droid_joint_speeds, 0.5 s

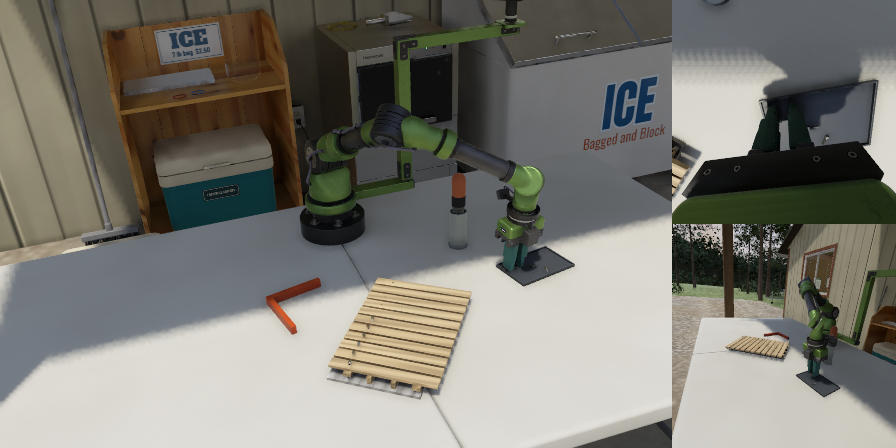R joints -12 58 50 83 -62 78 36, 341 333 777, -13 -3 -99, -19 98 -1, 17. Camera 1477 -346 1622, -85 20 -49, 27 96 -8

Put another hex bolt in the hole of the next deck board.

[0.02, -0.02, 0.02, -0.02, 0.04, 0.04, 0.00, 0.66]
